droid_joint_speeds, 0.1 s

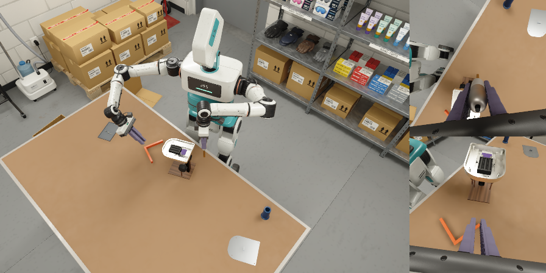R joints 81 65 -85 89 -60 77 103, 463 -261 194, -7 57 -82, 99 11 0, 12. L joints 119 30 -97 92 -65 97 -6, 452 130 366, 0 1 -100, 93 38 1, 33. Torso joints 382. Base. Camera 1301 498 1615, -56 -24 -79, -39 92 0

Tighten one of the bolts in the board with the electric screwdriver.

[0.00, 0.00, 0.00, -0.02, 0.00, 0.00, -0.01, 0.91, -0.11, -0.56, 0.17, -0.23, 0.07, 0.00, -0.26, 1.00, 0.000, 0.000, 0.000, 0.00]
